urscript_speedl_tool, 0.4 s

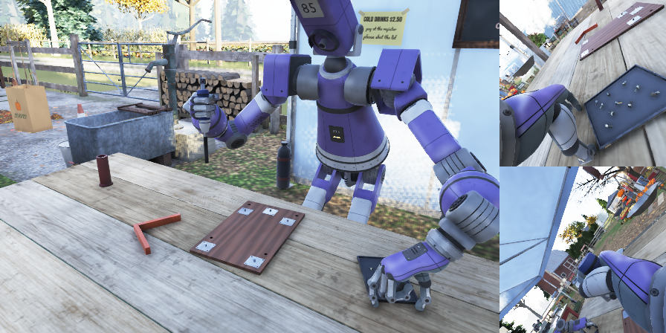R -78 169 947, 82 -9 -57, -57 -8 -82, 0, tips 35 65 101, 20 38 67, 5 37 67, -10 34 61. L 288 486 536, -1 100 -9, 100 1 -9, 47, tips 14 -4 122, 15 -88 123, 6 -44 74, -10 -40 66. Base. Camera 498, 0 35 94, 100 0 0

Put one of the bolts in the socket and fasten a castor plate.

speedl(in_tool([0.000, 0.000, 0.000, 0.00, 0.00, 0.00]), a=5) # right
rq_move(255) # right
set_thumb([0.002, -0.003, 0.001]) # right
set_index([0.002, 0.000, 0.000]) # right
set_middle([0.000, 0.000, 0.000]) # right
set_ring([0.000, 0.000, 0.000]) # right
speedl(in_tool([0.028, 0.000, -0.001, 0.00, 0.00, 0.00]), a=5) # left
rq_move(138) # left
set_thumb([0.000, -0.008, 0.000]) # left
set_index([0.002, -0.003, 0.002]) # left
set_middle([0.000, 0.000, 0.000]) # left
set_ring([0.000, 0.000, 0.000]) # left
set_base([0.000, 0.000, 0.000])
